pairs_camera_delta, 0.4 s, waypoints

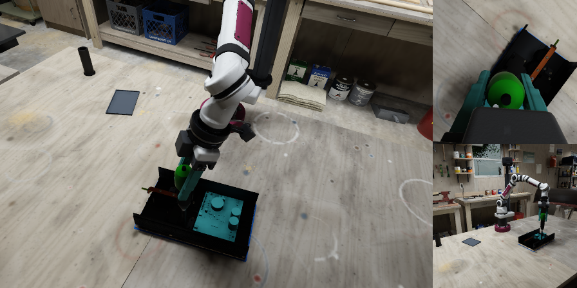R -70 83 545, -37 70 61, -26 -71 66, 37. Camera 1432, 8 -69 -72

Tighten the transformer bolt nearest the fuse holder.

position x=-4 y=+8 z=+9 rotation rx=-0.1 ry=+0.1 rz=-0.1 grip=-17
